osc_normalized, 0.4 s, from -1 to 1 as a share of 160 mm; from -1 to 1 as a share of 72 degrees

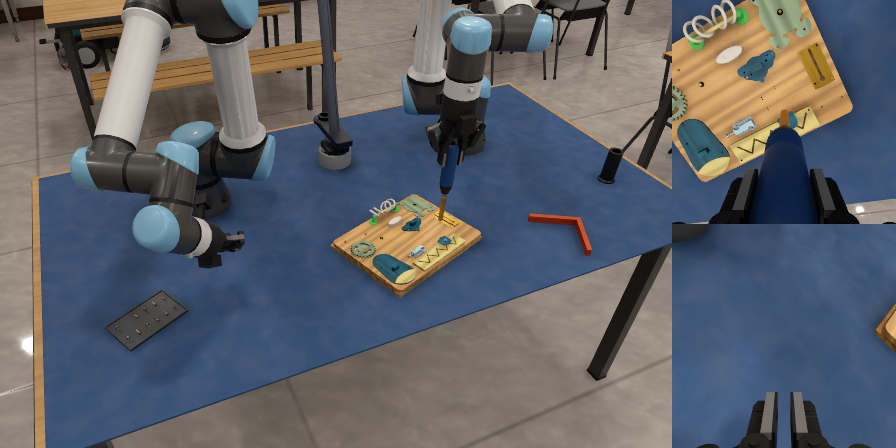R 410 -423 127, -48 52 -70, 44 84 32, 8. L 459 86 263, 0 -1 -100, 15 99 -1, 32. Camera 1337 -579 925, -71 31 -63, 40 92 1

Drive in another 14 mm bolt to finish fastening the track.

[0.010, -0.310, -0.063, -0.063, -0.161, 0.149, 0.79, 0.076, 0.213, -0.139, -0.006, 0.002, -0.043, 1.00]
